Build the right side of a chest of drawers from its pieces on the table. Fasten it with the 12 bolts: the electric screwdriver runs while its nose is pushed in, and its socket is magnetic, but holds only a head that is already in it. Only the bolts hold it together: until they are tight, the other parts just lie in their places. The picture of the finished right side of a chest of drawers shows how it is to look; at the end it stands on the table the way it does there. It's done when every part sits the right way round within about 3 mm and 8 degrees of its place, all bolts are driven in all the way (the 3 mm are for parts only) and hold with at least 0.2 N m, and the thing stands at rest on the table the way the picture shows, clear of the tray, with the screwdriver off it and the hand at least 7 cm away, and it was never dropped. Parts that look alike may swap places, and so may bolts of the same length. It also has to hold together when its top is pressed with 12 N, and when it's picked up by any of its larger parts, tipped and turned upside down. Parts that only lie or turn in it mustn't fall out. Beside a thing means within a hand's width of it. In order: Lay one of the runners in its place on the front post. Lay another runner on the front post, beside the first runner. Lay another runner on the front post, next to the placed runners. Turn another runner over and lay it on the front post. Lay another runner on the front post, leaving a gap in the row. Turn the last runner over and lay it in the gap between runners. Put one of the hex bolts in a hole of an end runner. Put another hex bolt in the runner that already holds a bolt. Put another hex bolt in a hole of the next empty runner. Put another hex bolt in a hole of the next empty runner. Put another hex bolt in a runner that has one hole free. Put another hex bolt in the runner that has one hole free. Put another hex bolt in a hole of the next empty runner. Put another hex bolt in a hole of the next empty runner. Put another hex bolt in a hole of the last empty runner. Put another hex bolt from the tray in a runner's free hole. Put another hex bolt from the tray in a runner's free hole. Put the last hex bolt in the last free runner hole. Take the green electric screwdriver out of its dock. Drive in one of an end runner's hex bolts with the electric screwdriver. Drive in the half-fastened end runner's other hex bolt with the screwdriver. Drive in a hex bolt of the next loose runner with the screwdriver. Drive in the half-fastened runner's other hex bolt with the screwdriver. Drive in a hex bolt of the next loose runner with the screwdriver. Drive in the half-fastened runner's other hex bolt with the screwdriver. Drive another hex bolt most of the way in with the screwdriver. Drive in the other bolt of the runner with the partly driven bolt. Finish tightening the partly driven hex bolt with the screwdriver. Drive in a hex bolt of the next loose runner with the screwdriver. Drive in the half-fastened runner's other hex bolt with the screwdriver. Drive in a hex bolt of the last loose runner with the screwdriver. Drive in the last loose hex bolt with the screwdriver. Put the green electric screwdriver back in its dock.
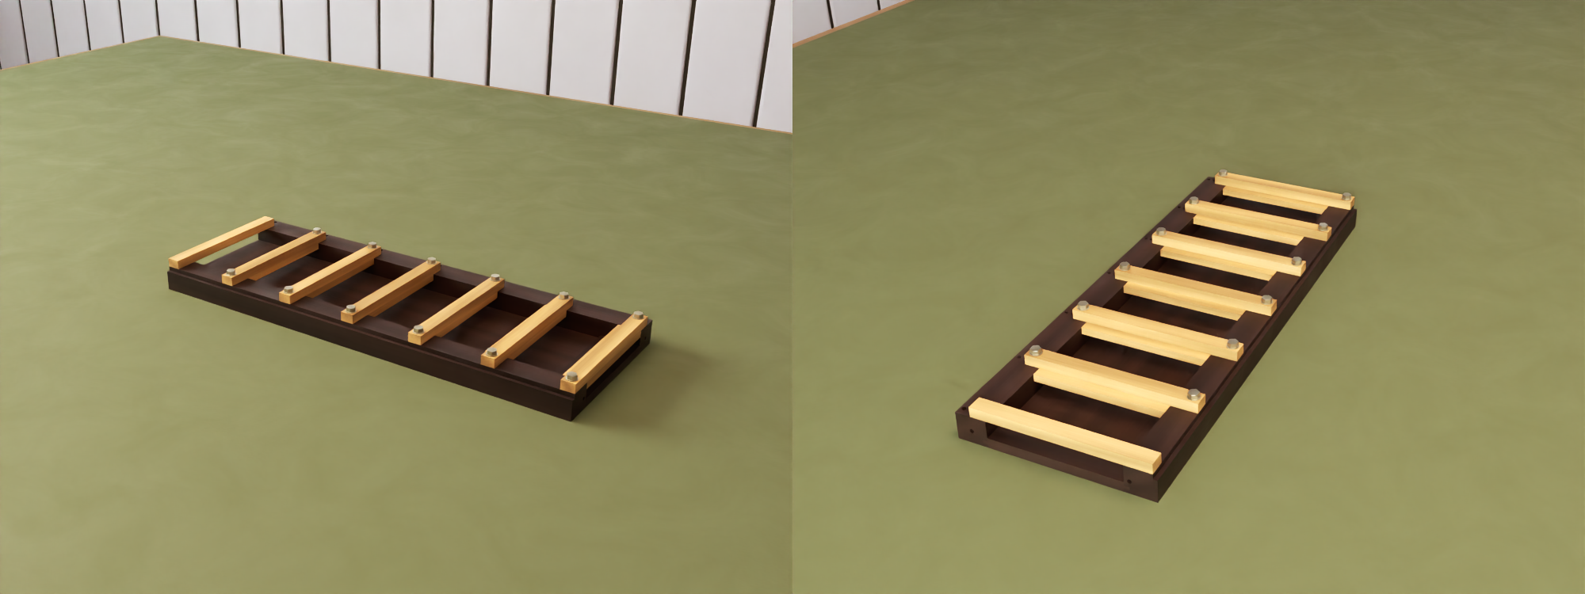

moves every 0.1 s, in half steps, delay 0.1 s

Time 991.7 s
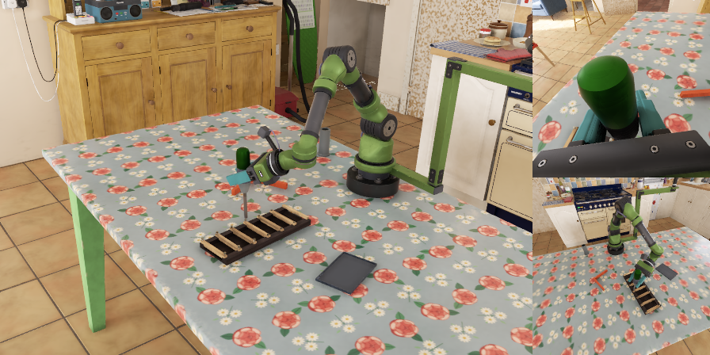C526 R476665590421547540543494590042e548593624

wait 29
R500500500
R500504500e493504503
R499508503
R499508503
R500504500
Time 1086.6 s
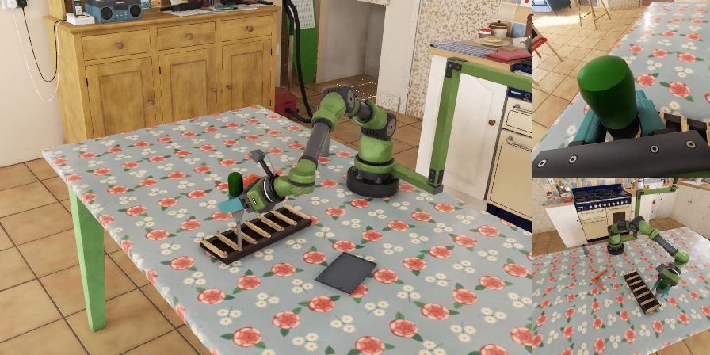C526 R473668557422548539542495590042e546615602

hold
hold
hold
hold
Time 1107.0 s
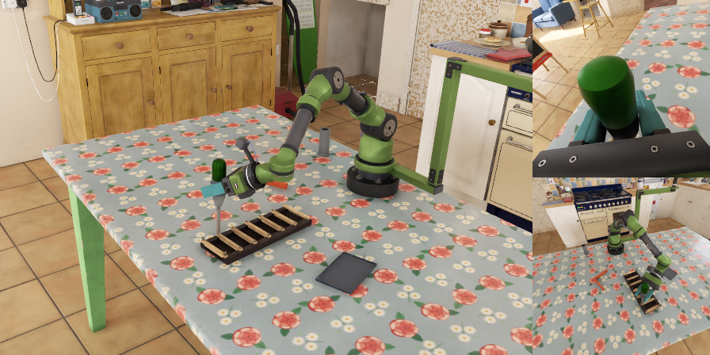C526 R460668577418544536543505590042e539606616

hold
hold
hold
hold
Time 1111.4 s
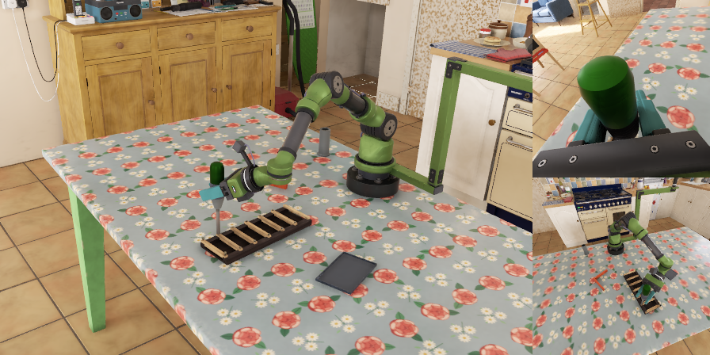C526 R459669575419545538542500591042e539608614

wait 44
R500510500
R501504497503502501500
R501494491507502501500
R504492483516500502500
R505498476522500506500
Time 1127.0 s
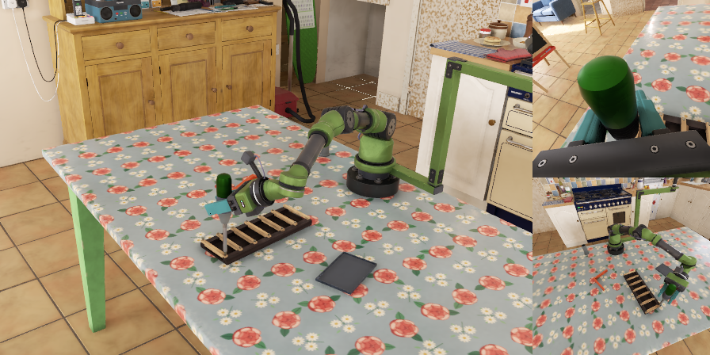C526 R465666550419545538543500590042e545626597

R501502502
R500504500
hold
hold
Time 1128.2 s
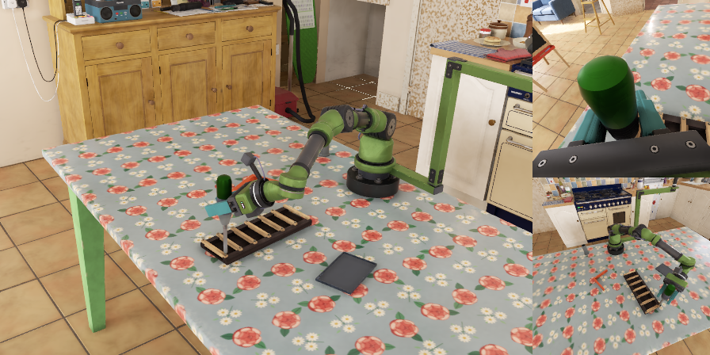C526 R465667550419545538543500590042e545626597

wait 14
R497500499
R497500497
hold
R499504498
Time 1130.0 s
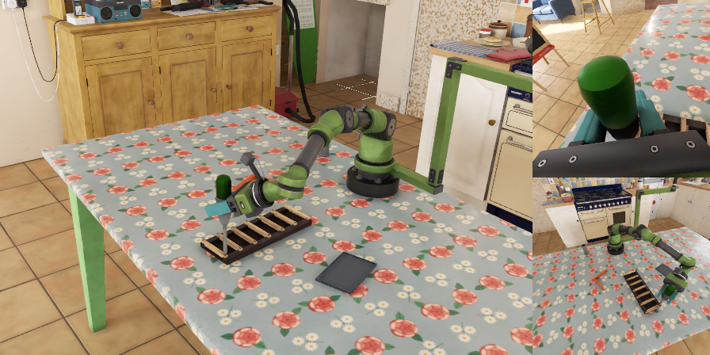C526 R465667550420545538543500590042e545627597

R499510498
hold
hold
hold
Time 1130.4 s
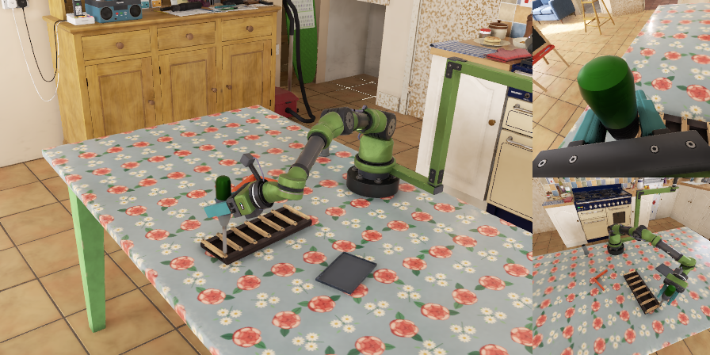C526 R465667550419545538543499590042e545627596

hold
R500508500
R500510500
R500510500
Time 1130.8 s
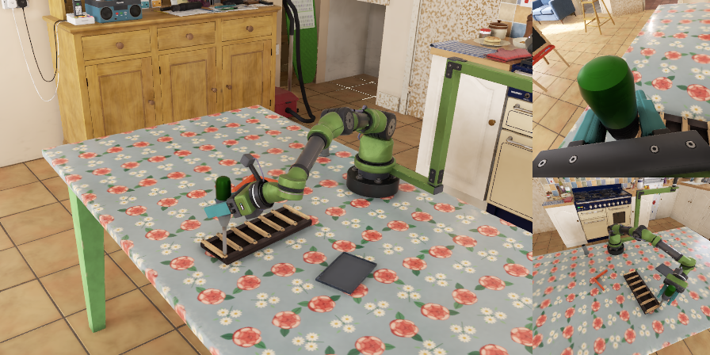C526 R465667550419545538543500590042e545627596

R501510502
hold
hold
hold
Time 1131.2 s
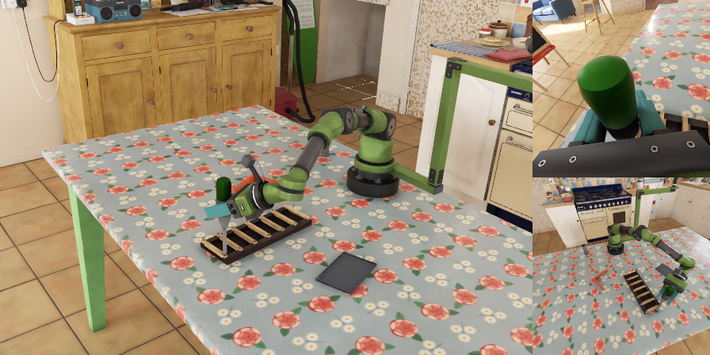C526 R465668550419545538543500590042e545627597

hold
hold
hold
hold
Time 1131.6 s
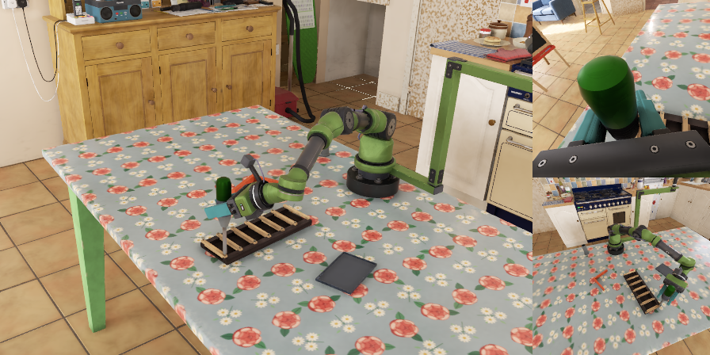C526 R465668550419545538543500590042e545627597

R500508500
hold
hold
hold
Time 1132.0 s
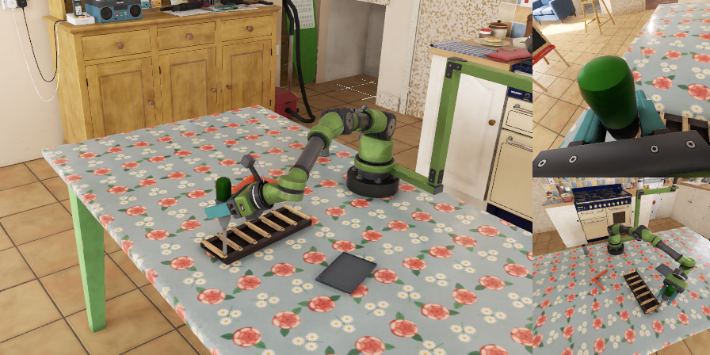C526 R465668550419545538543500590042e545627596

hold
hold
hold
hold
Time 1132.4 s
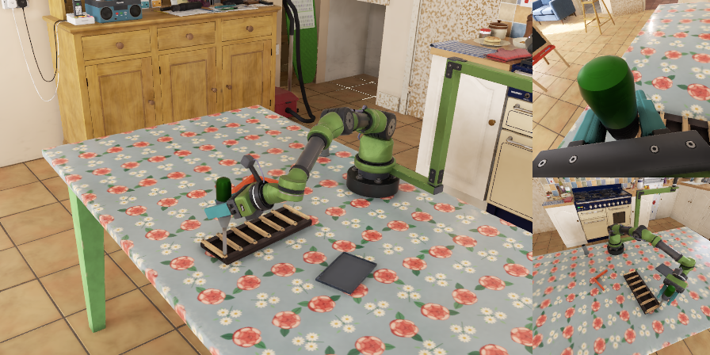C526 R465668550419545538543500590042e545627596

hold
hold
hold
hold
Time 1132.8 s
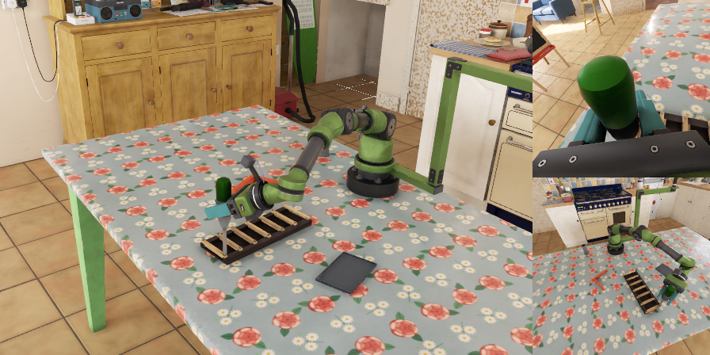C526 R465668550419545538543500590042e545627596

hold
hold
hold
hold
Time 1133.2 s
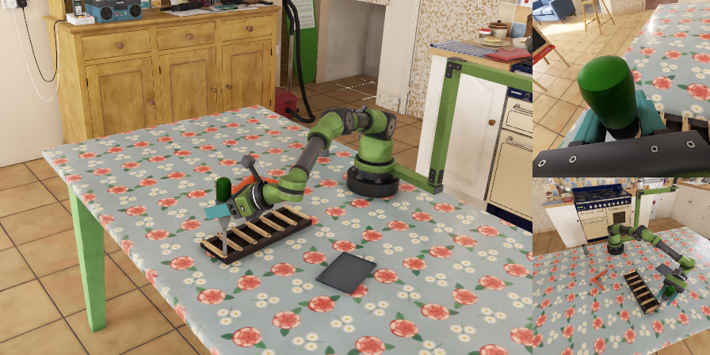C526 R465668550419545538543500590042e545627596

hold
hold
hold
hold
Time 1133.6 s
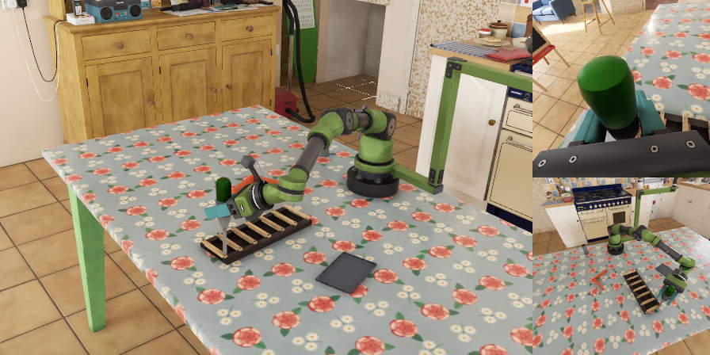C526 R465668550419545538543500590042e545627596

hold
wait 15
R501506502
R500506504
R501508506
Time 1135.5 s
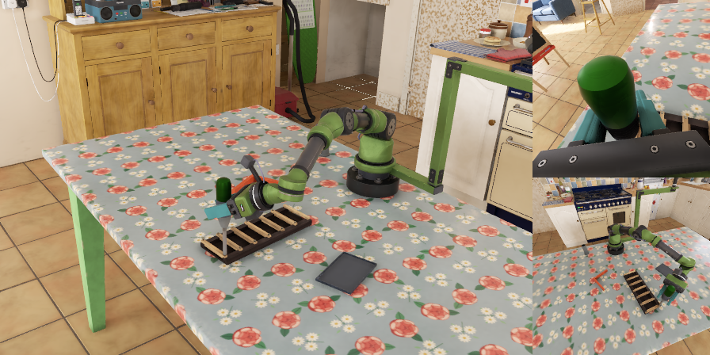C526 R465668550419545538543500590042e545627596

R501510506
R500514504
hold
R500512504
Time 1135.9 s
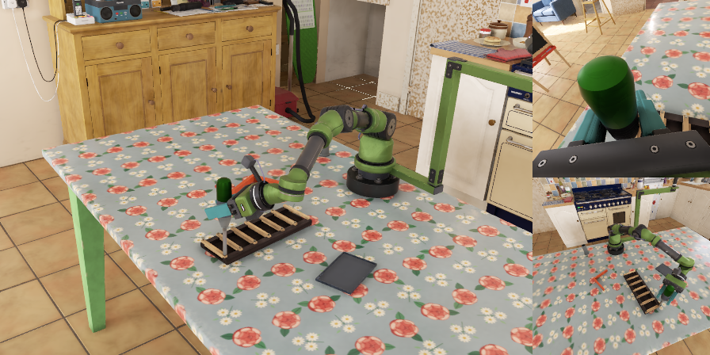C526 R465669550419545537543501590042e545626597

hold
hold
hold
hold
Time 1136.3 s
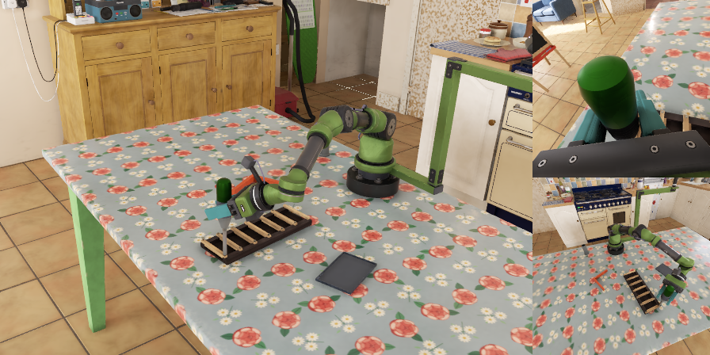C526 R465669550419545537543501591042e545626597

hold
hold
hold
R500512504
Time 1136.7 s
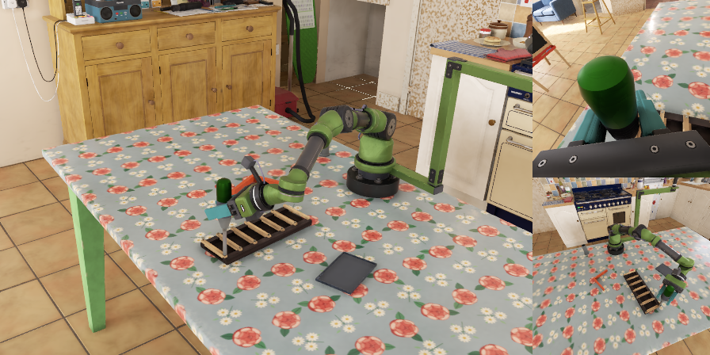C526 R465669550419545537543501591042e545626597

hold
hold
hold
R499512503
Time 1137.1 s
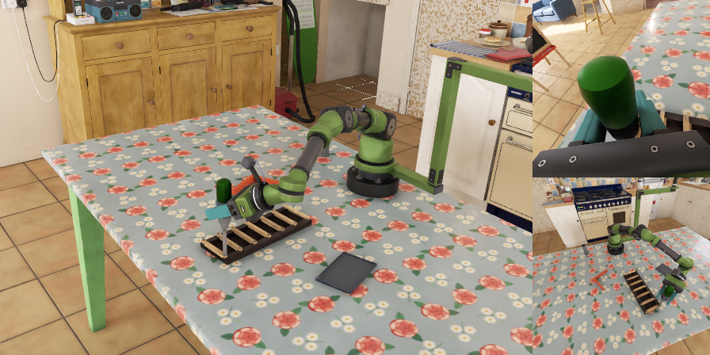C526 R465669550419545537542501591042e545626597

hold
hold
hold
hold
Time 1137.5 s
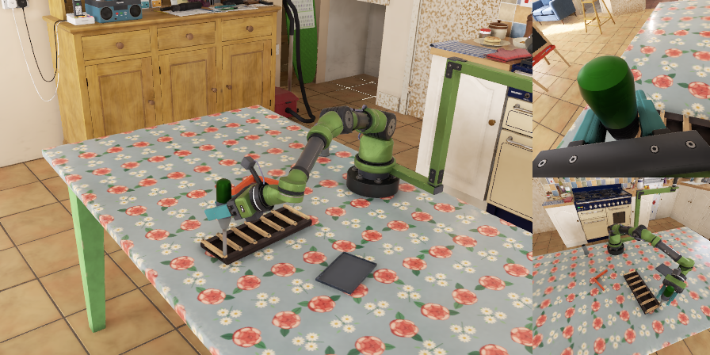C526 R465669550419545538543501590042e545627597

R500512504
hold
hold
hold
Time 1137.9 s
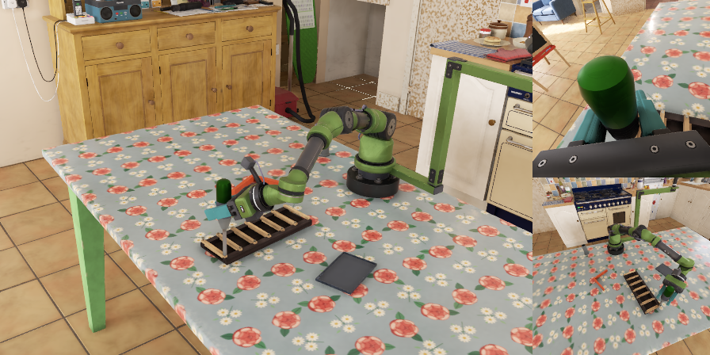C526 R465669550419545538542501591042e545627597

hold
hold
hold
hold
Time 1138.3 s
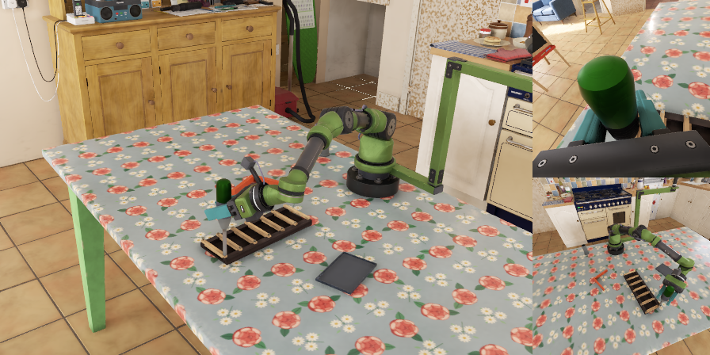C526 R465669550419545538543501591042e545627597

hold
R499510503
R500500500
R501494497
